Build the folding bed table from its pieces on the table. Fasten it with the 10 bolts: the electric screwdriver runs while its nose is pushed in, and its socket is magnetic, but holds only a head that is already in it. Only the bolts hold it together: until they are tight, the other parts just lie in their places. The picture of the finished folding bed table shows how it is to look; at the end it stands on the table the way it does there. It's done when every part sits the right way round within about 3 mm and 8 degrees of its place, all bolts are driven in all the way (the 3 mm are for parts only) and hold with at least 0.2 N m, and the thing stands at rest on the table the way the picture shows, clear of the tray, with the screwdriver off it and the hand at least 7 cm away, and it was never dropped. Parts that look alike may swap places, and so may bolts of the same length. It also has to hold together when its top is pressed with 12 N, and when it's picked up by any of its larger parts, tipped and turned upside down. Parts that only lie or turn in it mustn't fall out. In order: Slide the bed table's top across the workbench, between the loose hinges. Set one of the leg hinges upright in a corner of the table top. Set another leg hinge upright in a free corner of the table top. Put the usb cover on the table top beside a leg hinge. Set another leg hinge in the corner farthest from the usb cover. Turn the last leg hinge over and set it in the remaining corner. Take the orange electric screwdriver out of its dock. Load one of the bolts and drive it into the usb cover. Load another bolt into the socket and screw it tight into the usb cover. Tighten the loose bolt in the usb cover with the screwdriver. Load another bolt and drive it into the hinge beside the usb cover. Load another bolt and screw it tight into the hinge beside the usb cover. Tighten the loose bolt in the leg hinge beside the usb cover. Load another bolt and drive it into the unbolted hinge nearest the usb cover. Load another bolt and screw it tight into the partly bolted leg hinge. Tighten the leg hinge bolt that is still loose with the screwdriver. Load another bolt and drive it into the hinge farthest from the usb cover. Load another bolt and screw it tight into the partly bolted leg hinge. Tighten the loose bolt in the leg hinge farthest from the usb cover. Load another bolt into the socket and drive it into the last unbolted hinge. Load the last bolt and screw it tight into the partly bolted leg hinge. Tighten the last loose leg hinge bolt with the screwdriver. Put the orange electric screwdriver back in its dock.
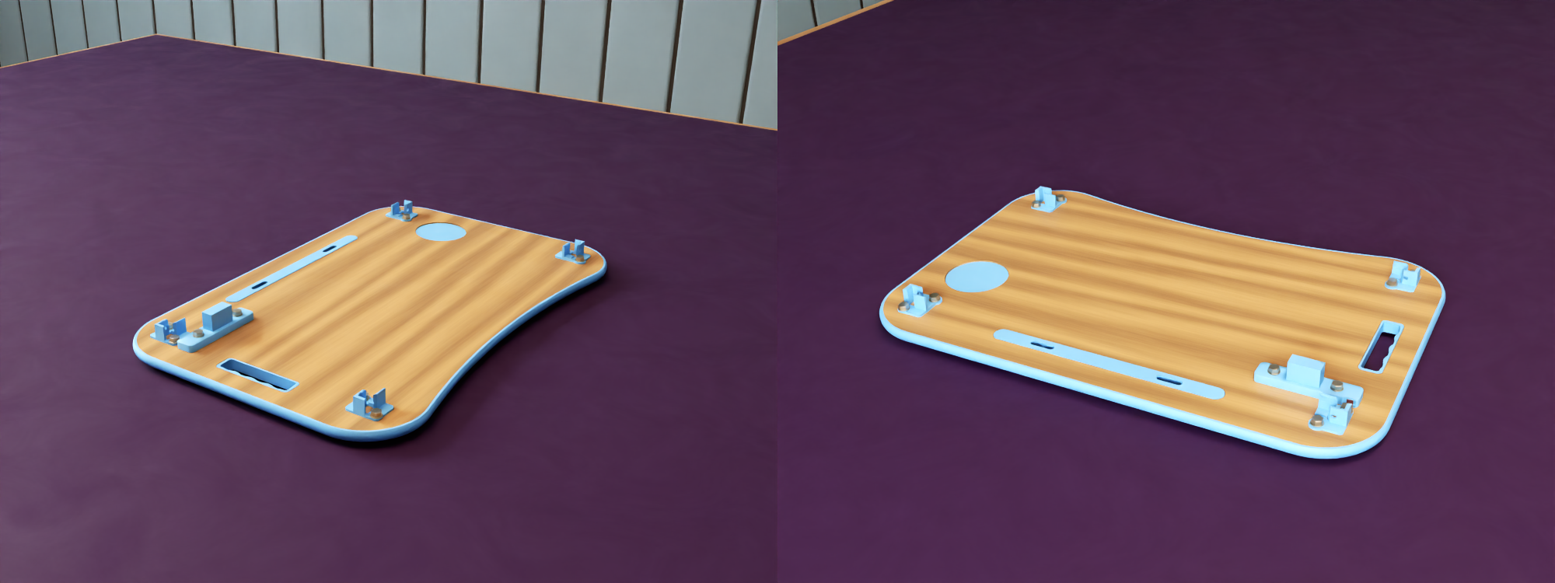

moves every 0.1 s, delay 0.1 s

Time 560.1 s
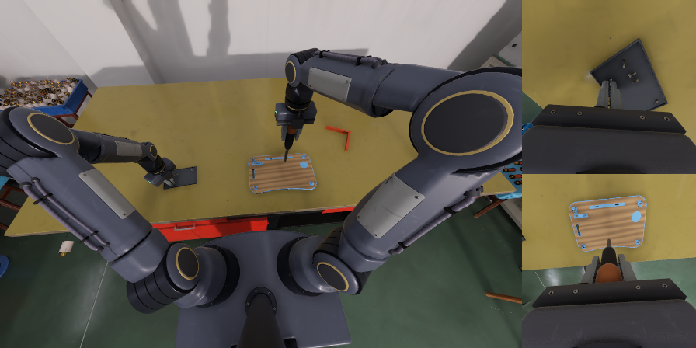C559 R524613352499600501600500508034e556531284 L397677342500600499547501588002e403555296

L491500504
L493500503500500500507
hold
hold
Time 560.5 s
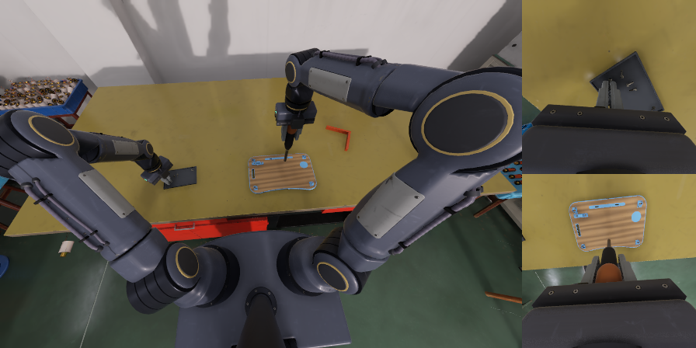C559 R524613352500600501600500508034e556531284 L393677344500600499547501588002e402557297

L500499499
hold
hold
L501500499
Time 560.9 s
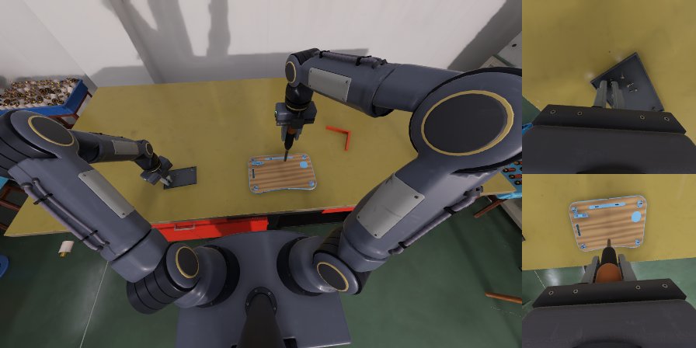C559 R524613352500600501600500508034e556531284 L393677344500600499547501588008e402557296

L502501499
L503503499
L503504499
L502505498
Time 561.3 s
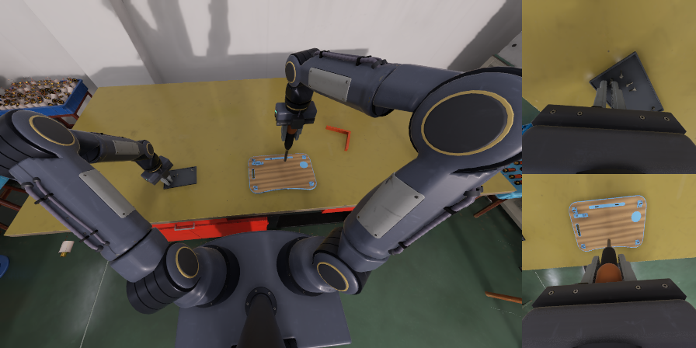C559 R524613352499600501600500508034e556531284 L394678344500600499547501588008e402557297

L500502499500500500503
L500501499501500500503
L500501499500500500503
L500501499500500500503
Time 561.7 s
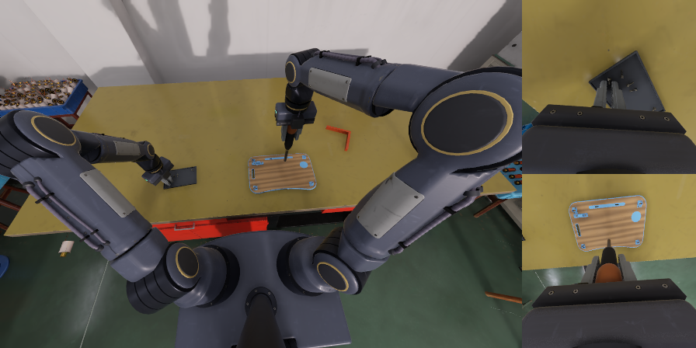C559 R524613352499600501600500508034e556531284 L394678344500600500547500588011e402557297

L500501498500500500496
hold
hold
L500501499
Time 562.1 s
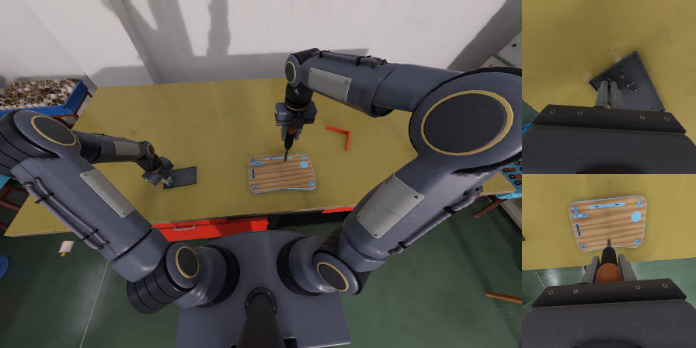C559 R524613352499600501600500508034e556531284 L394678344500600500547500588004e402557297

L499501500
L496500501
L494500502
hold
L499500500500500500495
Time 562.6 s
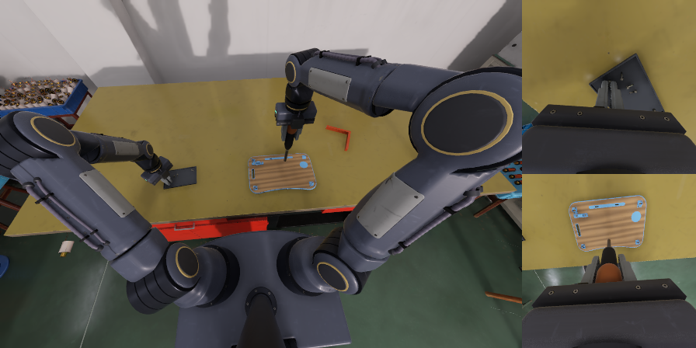C559 R524613352499600501600500508034e556531284 L393678345500600500547500588004e401558297

hold
hold
hold
hold
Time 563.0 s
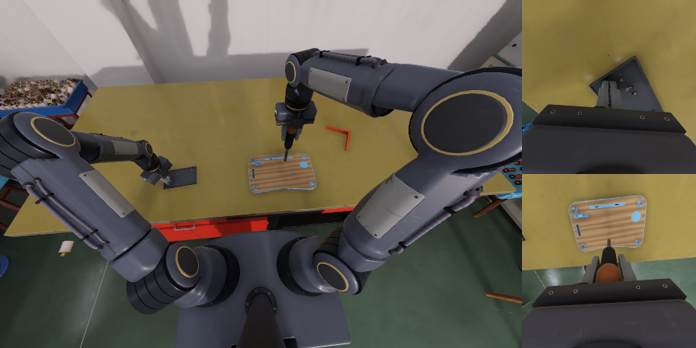C559 R524613352499600501600500508034e556531284 L392678345500600500547500588002e401558297

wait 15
L501500499500500500509
L501498499
L501494499
L503488500500498500500
L505483500500495500500
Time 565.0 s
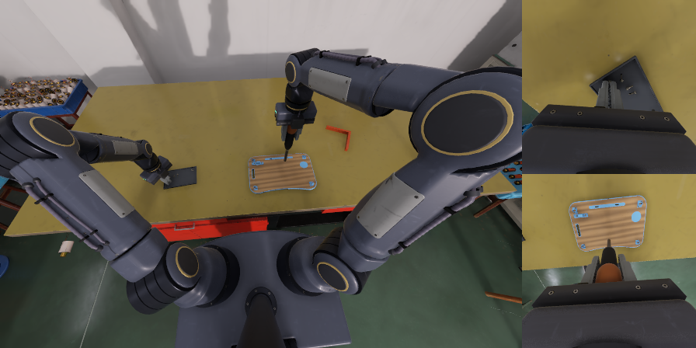C559 R524613352500600501600500508034e556531284 L393677344500600499546500589002e402556296

L509483500500490500509
L514485500500484500500
L521488501500477500500e520489502
L527492501500471500500
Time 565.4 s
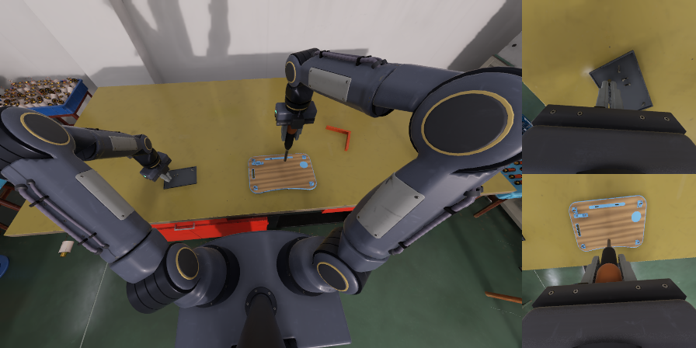C559 R524613352500600501600500508034e556531284 L397670345500600499528500596003e408551295

L530495501500468500500
L531497501500467500500
L531498500500467500500
L531497500500466500500
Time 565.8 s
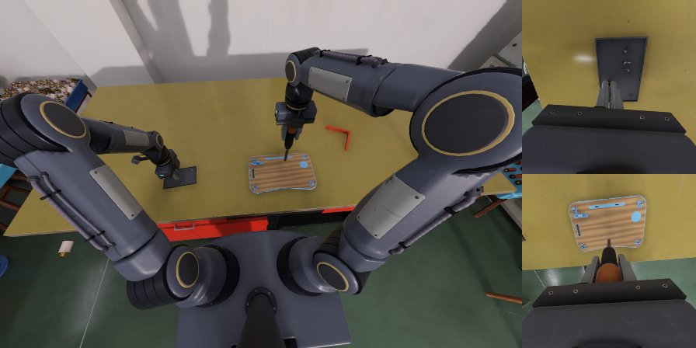C559 R524613352500600501600500508034e556531284 L410668346501600500480501598003e418548298

L530496500500467500500
L530496502500466500500
L530497502500466500500
L531497501500467500500
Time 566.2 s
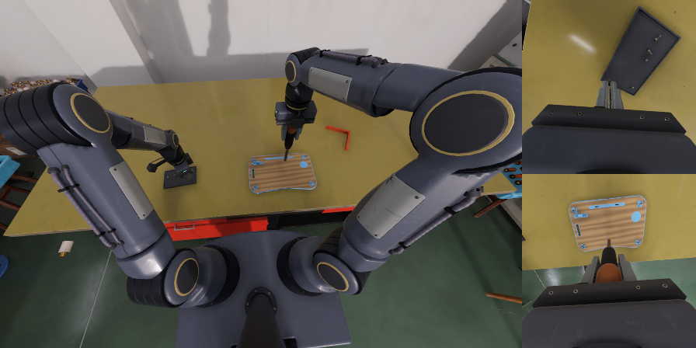C559 R524613352500600501600500508034e556531284 L423667347500600500434500575003e429545300

L532497500500467500500
L532497500500466500500e534497505
L532498501500466500500
L531498501500466500500
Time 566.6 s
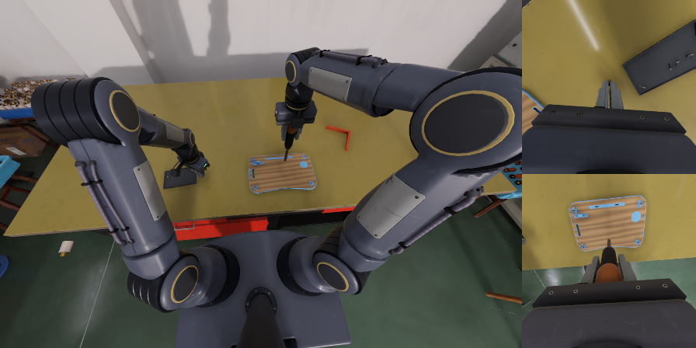C559 R524613352500600501600500508034e556531284 L437666347500600500406500534003e443544301

L531497501500466499500
L530496502500467499500
L530496502500467500500
L531497502500466500500
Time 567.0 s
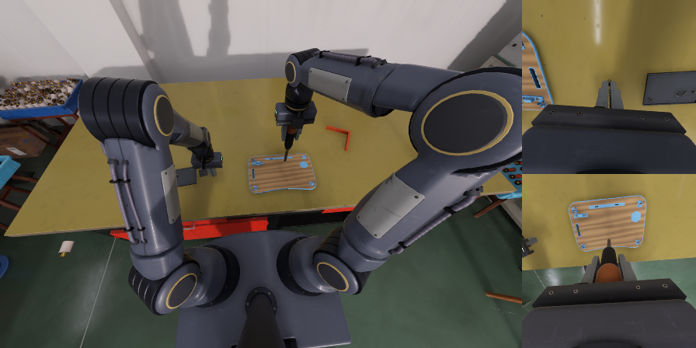C559 R524613352500600501600500508034e556531284 L450665348501600500401501483003e457544301

L531497501499467499500
L530497499497468498500
L530497498494472495500
L532497498490475491500
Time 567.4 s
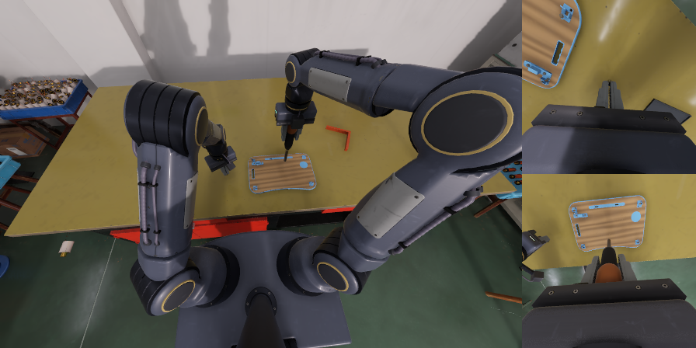C559 R524613352499600501600501508034e556531284 L464664349503600497422500438003e468546300

L534497497486478485500e496510514
L536497497484481479500
L536496497485483476500
L537493498486483474500
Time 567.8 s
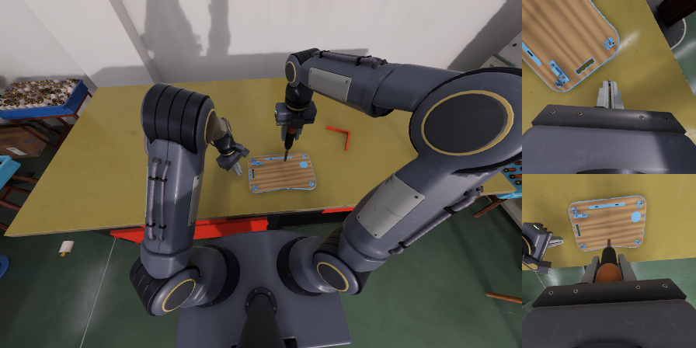C559 R524613352499600501600501508034e556531284 L479663348530593481445500416003e463551307

L536491500487483473500
L536492502489483473500
L536492503491483472500
L536491503493483470500e473521518
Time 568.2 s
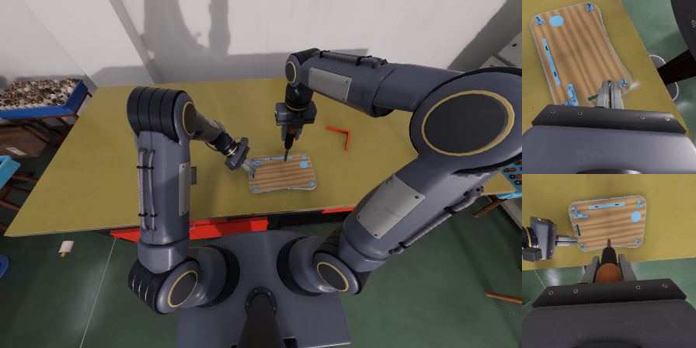C559 R524613352499600501600501508034e556531284 L495660348568570478469500405003e451557315

L534491504495483470500
L533491504497483471500
L531490504498484473500
L529491504500486477500
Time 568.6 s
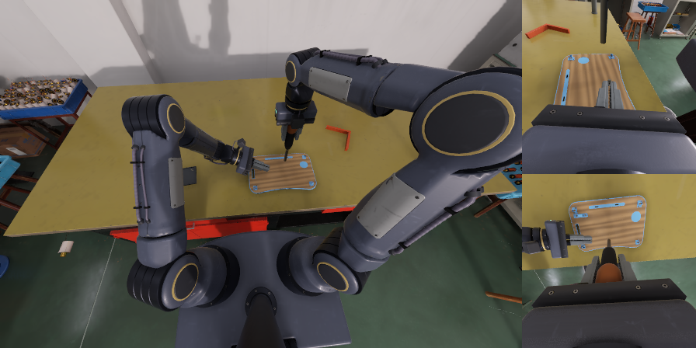C559 R524613352499600501600501508034e556531284 L511656350595532495494500400003e441568323

L526493503501490483500
L523495501501493488500
L517497500501496493500
L511499499
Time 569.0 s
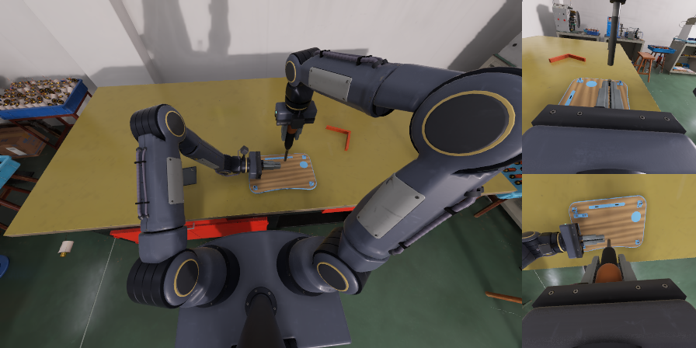C559 R524613352499600501600501508034e556531284 L522654352599509508508500400003e439577327

L506499499
L503499499
hold
hold
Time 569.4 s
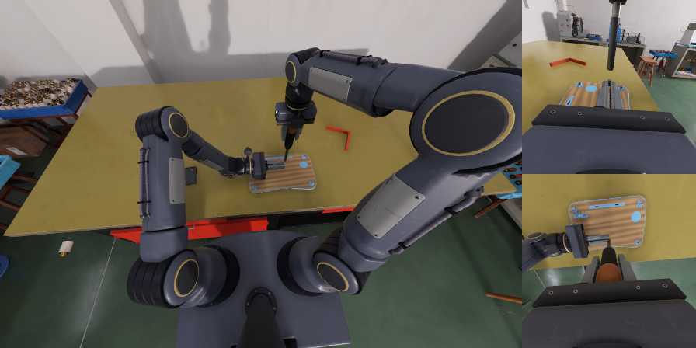C559 R524613352499600501600501508034e556531284 L524654352599508508509500400003e440577327

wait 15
R500499499
R500501498
R500504498
R500506498
R500507497
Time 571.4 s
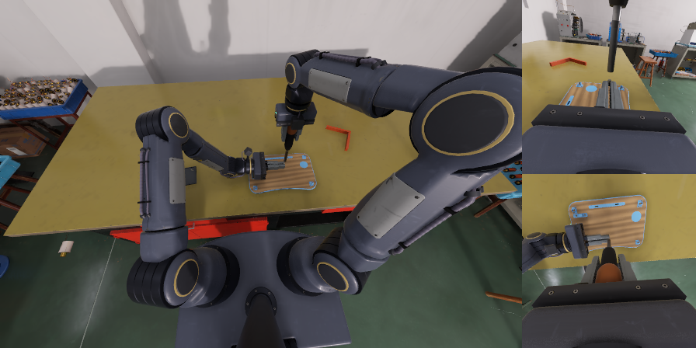C559 R524614352499600501600501508034e556531284 L524654352599508508509500400003e440577327

R499507498
R499506499
R499505499
R500504498
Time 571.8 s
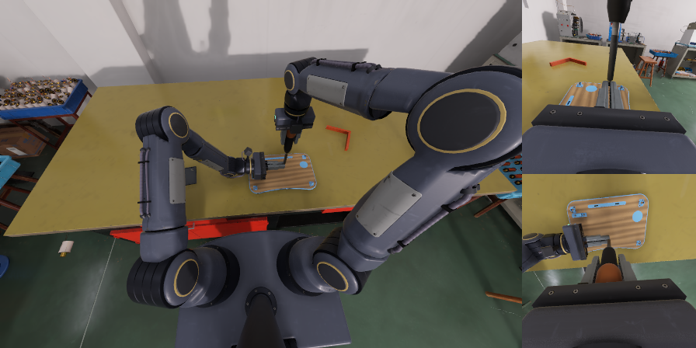C559 R523618352499600501600501508034e555531285 L524654352599509508509500400003e440577327

R500504498
R500503499
hold
hold
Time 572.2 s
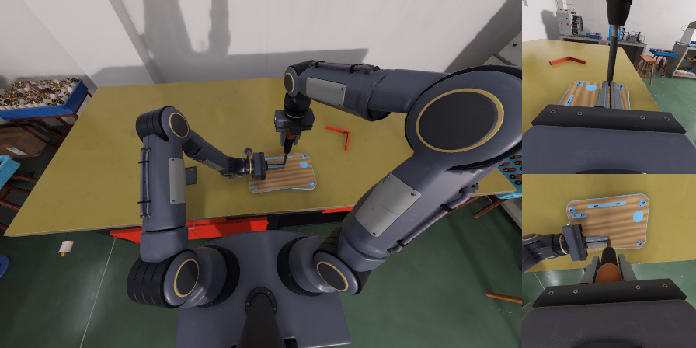C559 R523619352500600501600500508034e555532285 L524654352599509508508500400003e440577327

R500499499
R500496499
R499496499
R499496499
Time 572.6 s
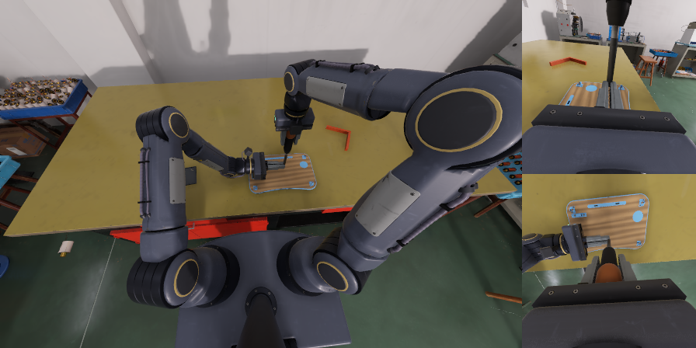C559 R523618352500600500600500508034e555531285 L524654352599509508508500400002e440577327

hold
hold
hold
hold
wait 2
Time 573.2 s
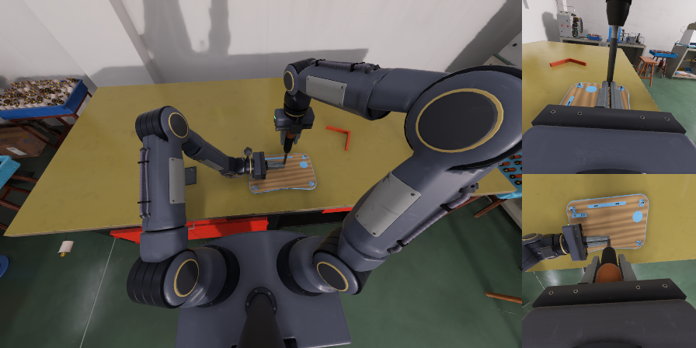C559 R523618352500600500600500508034e555531285 L524653352599508508509500400002e440577327

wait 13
R500499499
L500500499500499500514
L500499499500500500507
hold
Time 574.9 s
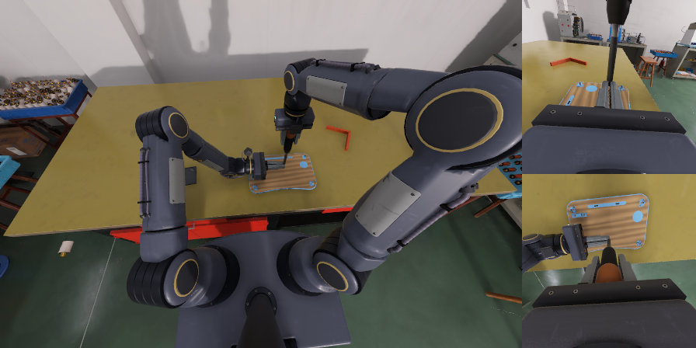C559 R523618352499600500600501508034e555531285 L524654352599508509509500400005e440577327

hold
L500499499500500500497
R500494498
R500490499
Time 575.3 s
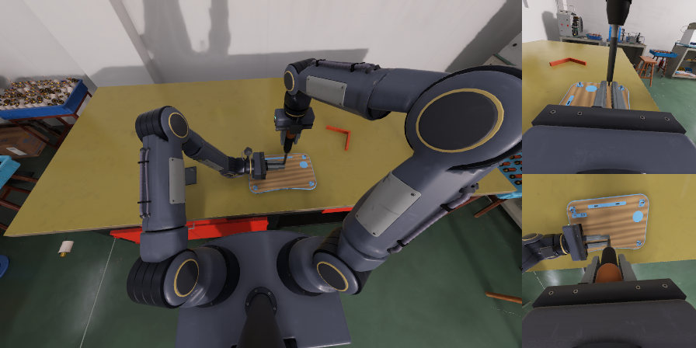C559 R523617352499600501600501508034e556531285 L524654352599509509509500400009e440577327

R500489499
R499491499 L498500499500500501497
R497493498 L493501499500500502497e502497499
R494496496 L487504500500502504500
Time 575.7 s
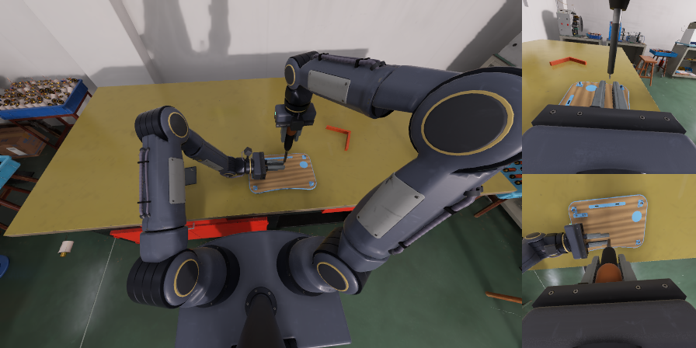C559 R523614352499600501600501508034e556531284 L522654352599510509509500400012e440576327

R488500493 L480508500500504510500
R480505489499500500500 L474513500500507516509
R472510485 L470519500500510523497
R467516482 L468523502501511527497
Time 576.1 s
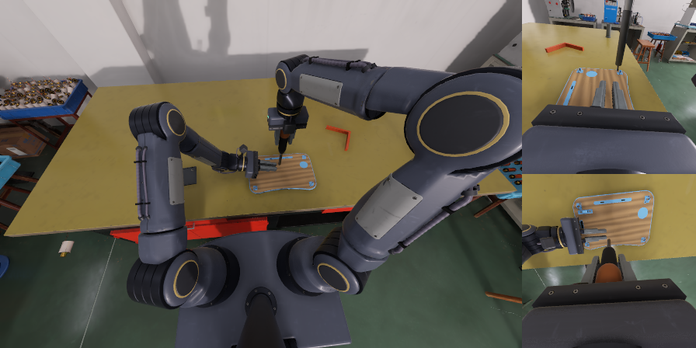C559 R515617348500600500600500508034e553531284 L512660352595533498498500400011e442570324

R463520479e479501504 L470522503502511526500
R462521478499500500500 L475521503502509522497
R465522480 L482520502502506516497
R471522483 L489518501501504510500
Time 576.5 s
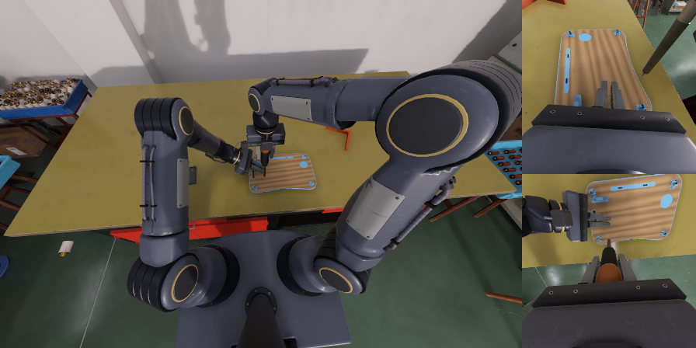C559 R499626339500600499600500508034e544532287 L501669354578561488485500401007e450566321

R479518487 L495515500
R486513491 L500511499
R493508496 L501507499
R498504498 L501505499
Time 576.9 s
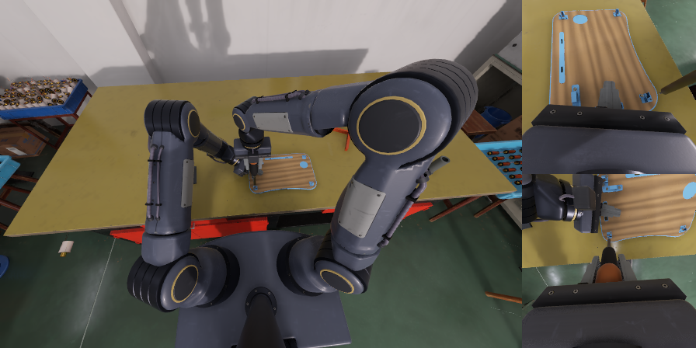C559 R492633335500600499600500508034e538533288 L500675354576564487483500401000e451569323

R501501499
R501499499 L500503499500500501500
hold
hold
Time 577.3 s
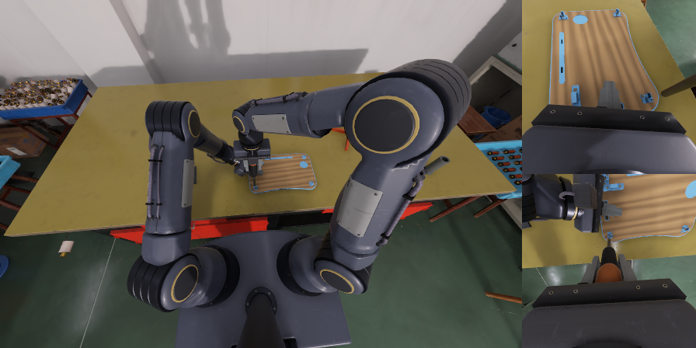C559 R492634335500600499600500508034e538533289 L500675355576563487483500401000e451569323

hold
hold
hold
hold
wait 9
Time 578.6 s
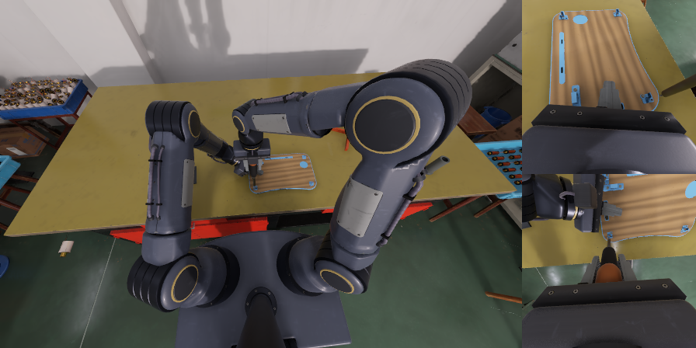C559 R492634335500600499600500508034e538533289 L500675354576563487483500401000e451569323

hold
hold
hold
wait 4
R500500499
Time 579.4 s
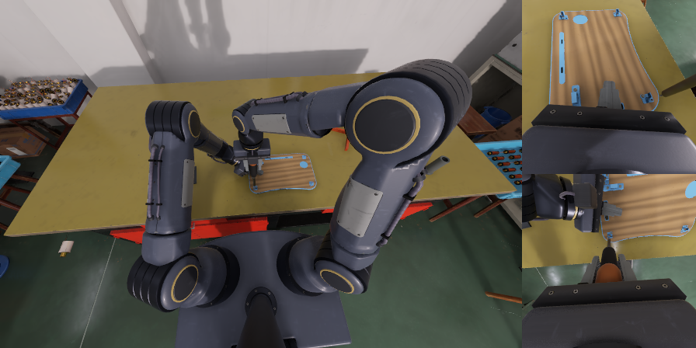C559 R492634335500600499600500508034e538533289 L500675354576563487483500401000e451569323

R500504498
R500509498
R500511499
R499511499
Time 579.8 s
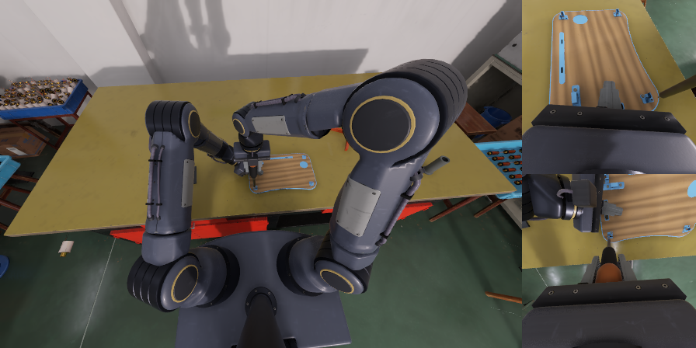C559 R492637335500600499600500508034e537533290 L500675355576563487483500401000e451569323

R500508499
R500505499
R501503499
R500501499
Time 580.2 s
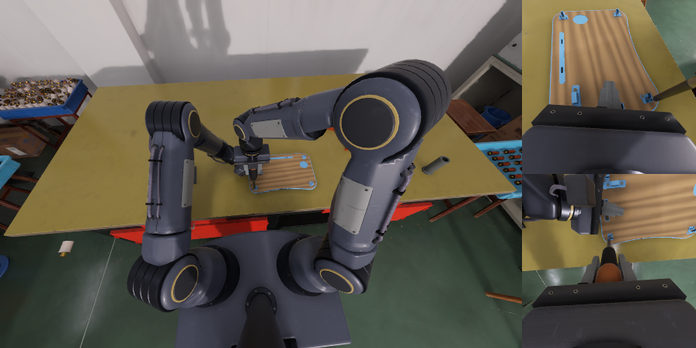C559 R492641335500600499600500508034e535534291 L500675354576563487483500401000e451569323

R500500499
hold
hold
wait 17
R500500500
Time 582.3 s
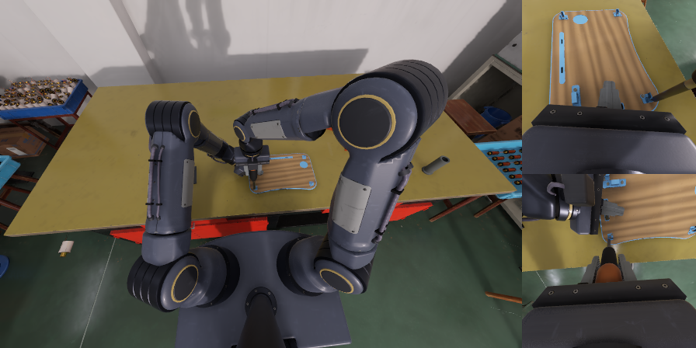C559 R492641335500600499600500508034e535534292 L500675355576564487483500401000e451569323

hold
R501500500
hold
hold
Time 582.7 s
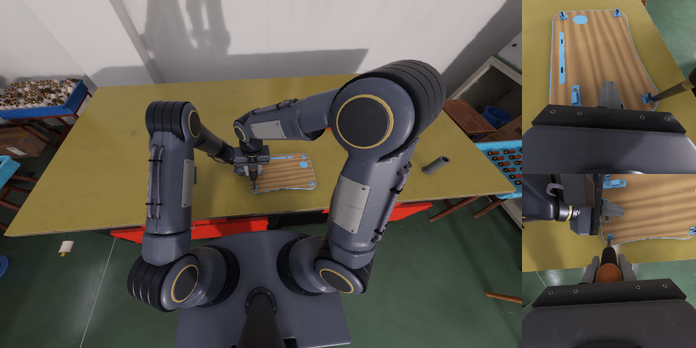C559 R492642335500600499600501508034e535535292 L500675354576564487483500401000e451569323

hold
hold
hold
R500500499
hold
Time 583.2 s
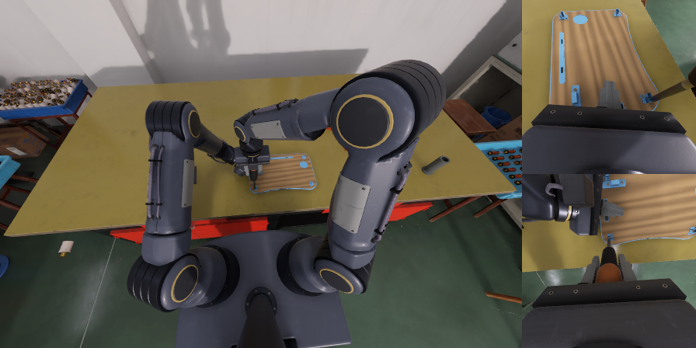C559 R492642335500600499600501508034e535535292 L500675355576564487483500401000e451569323

R500500498
R500501498
hold
R501500499
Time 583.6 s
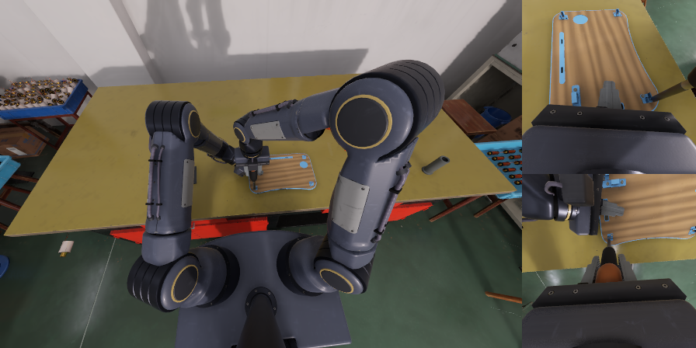C559 R492642335500600499600500508034e535535292 L500675355576564487483500401000e451569323

R501500500
hold
R500500500
hold
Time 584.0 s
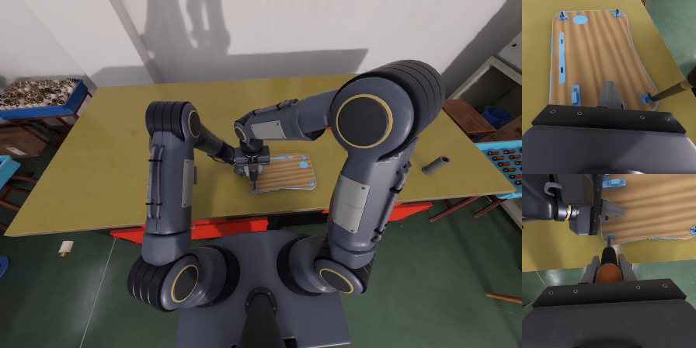C559 R492642335500600498600501508034e535535292 L500675355576564487483500401000e451569323

hold
R499500499
R500500499
hold
hold
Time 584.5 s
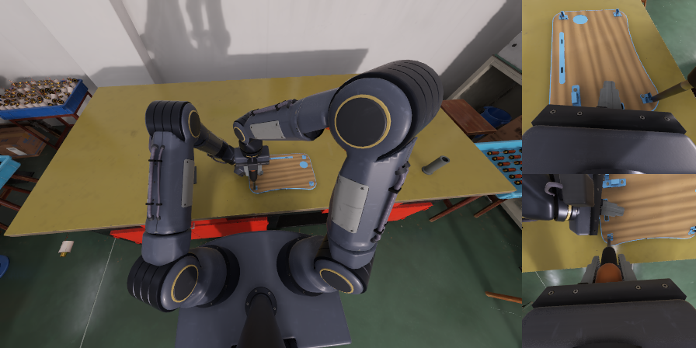C559 R492642335500600499600500508034e535535292 L500675355576563487483500401000e451569323

R501501499
R500503500
R500504500
hold
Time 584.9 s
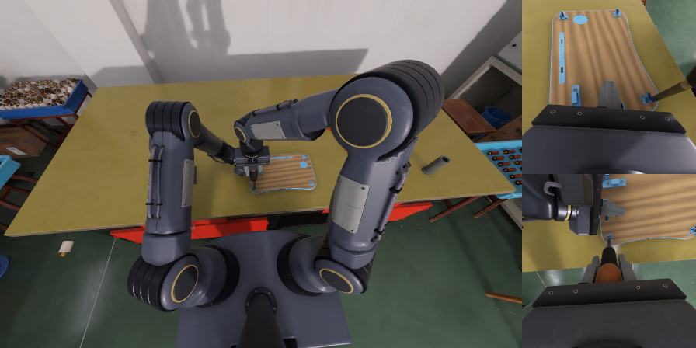C559 R492643335500600498600500508034e534535293 L500675355576564487483500401000e451569324

hold
hold
hold
hold
